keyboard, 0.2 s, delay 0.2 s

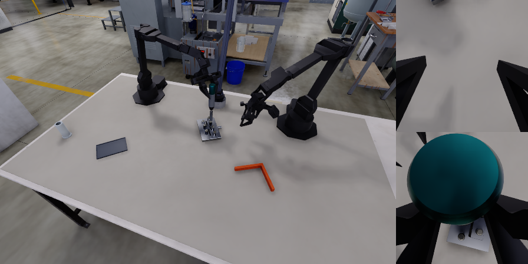R 57 529 773, 29 76 -58, -89 0 -45, 31. L 211 625 698, -30 95 10, 34 1 94, 66. Camera 738, -1 71 71, 100 2 0

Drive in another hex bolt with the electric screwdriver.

R> r1 x5
